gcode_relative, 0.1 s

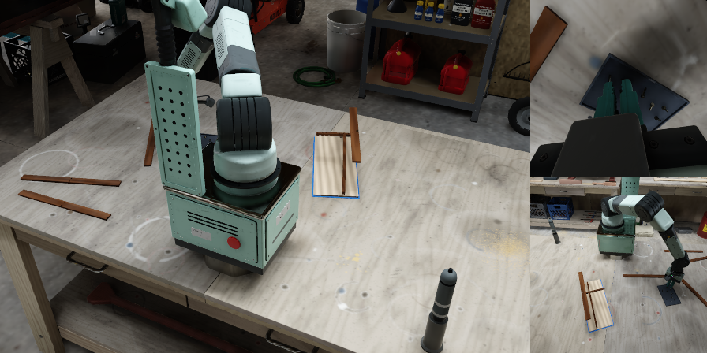R 330 365 37, 2 -2 -100, 53 85 0, 10. Camera -927 -554 1003, 72 37 -58, 45 -89 -1

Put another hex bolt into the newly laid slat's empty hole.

G91 G1 X1.7 Y-0.9 Z-1.0
